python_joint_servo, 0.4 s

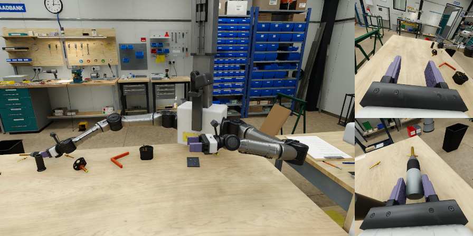R joints 92 67 -118 47 28 -48 -82, 537 -871 60, 27 -90 -33, -96 -29 0, 37. L joints 90 58 -76 122 -104 13 22, 512 113 299, 50 -87 1, -87 -50 0, 56. Torso joints 120. Base. Camera 1277 394 689, -86 -39 -32, -41 91 -1
right.servo_j([1.606, 1.165, -2.056, 0.826, 0.496, -0.833, -1.437])
right.gripper.move(0.037)
left.servo_j([1.575, 1.016, -1.325, 2.132, -1.824, 0.219, 0.379])
left.gripper.move(0.056)
torso.move(0.120)
base.move(0.000, 0.000, 0.000)

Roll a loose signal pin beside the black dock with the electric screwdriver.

right.servo_j([1.574, 1.124, -2.051, 0.734, 0.519, -0.785, -1.447])
right.gripper.move(0.000)
left.servo_j([1.576, 1.013, -1.325, 2.129, -1.823, 0.218, 0.378])
